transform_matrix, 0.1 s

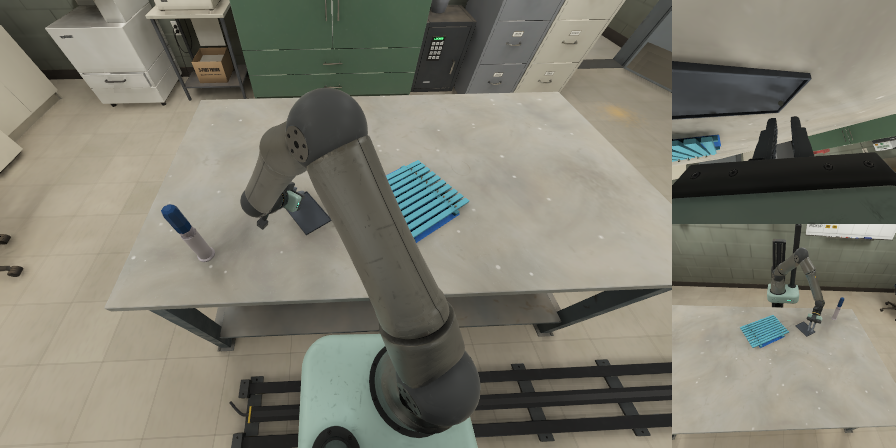R 573 262 42, 71 -31 -64, 49 86 13, 17. Base. Camera 5 149 670, 57 -1 -82, -2 -100 0
matrix: -0.510 0.493 0.705 0.573 0.405 0.861 -0.309 0.262 -0.759 0.128 -0.638 0.042; gripper: 0.017
base: 0.000 0.000 0.000

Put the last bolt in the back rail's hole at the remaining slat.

matrix: -0.509 0.493 0.705 0.573 0.405 0.861 -0.309 0.262 -0.759 0.128 -0.638 0.041; gripper: 0.010
